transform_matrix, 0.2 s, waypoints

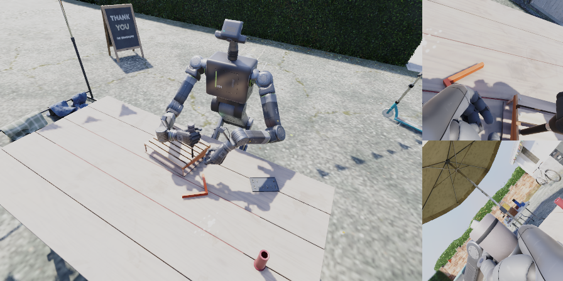R 483 44 250, -73 68 10, 68 71 19, 0, tips 36 64 102, 19 35 72, 5 35 73, -9 29 69, -20 28 68. L 530 83 124, -17 -79 -60, -92 -10 38, 4, tips 17 -33 106, 18 -62 108, 6 -44 74, -10 -40 66, -21 -39 59. Base. Camera 1292 431 948, -70 -29 -65, -42 90 5
right matrix: -0.058 0.683 -0.728 0.483 -0.200 0.707 0.679 0.044 0.978 0.185 0.095 0.250; gripper: 0.000; thumb: 0.036 0.064 0.102; index: 0.019 0.035 0.072; middle: 0.005 0.035 0.073; ring: -0.009 0.029 0.069; little: -0.020 0.028 0.068
left matrix: 0.356 -0.920 -0.165 0.530 -0.611 -0.095 -0.786 0.083 0.707 0.381 -0.596 0.124; gripper: 0.004; thumb: 0.017 -0.033 0.106; index: 0.018 -0.062 0.108; middle: 0.006 -0.044 0.074; ring: -0.010 -0.040 0.066; little: -0.021 -0.039 0.059
base: 0.000 0.000 0.000

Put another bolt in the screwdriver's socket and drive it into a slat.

right matrix: -0.048 0.688 -0.724 0.484 -0.203 0.703 0.682 0.043 0.978 0.180 0.106 0.245; thumb: 0.034 0.074 0.096; index: 0.021 0.046 0.055; middle: 0.006 0.040 0.051; ring: -0.010 0.043 0.051; little: -0.022 0.040 0.049
left matrix: 0.352 -0.921 -0.166 0.530 -0.610 -0.091 -0.787 0.084 0.710 0.379 -0.594 0.123; index: 0.018 -0.063 0.107; middle: 0.006 -0.044 0.073; ring: -0.010 -0.041 0.066
